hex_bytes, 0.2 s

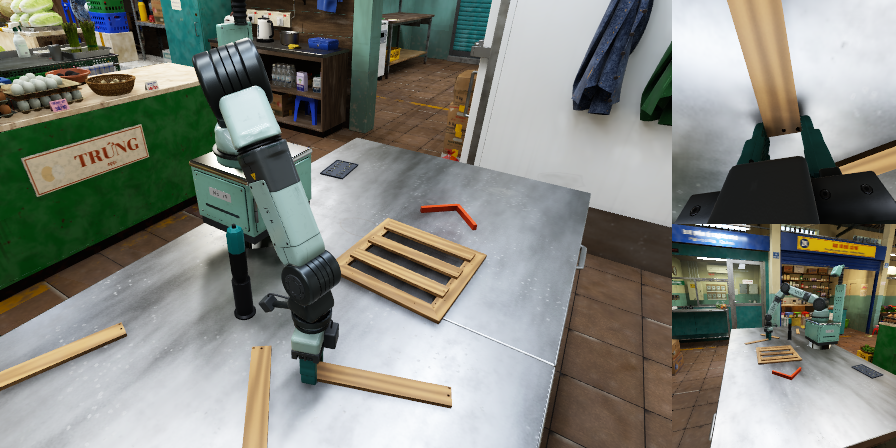R -30 635 499, 0 100 0, -21 0 -98, 39. Camera 649, 1 53 85, 100 -2 0

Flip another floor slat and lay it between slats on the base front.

80080073B8017D7802A44
